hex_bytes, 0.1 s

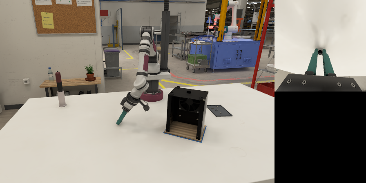R -95 479 869, -46 87 16, -31 0 -95, 15. Camera 497, 0 34 94, 100 1 0

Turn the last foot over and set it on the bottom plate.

8097EE7557F9859800FF1
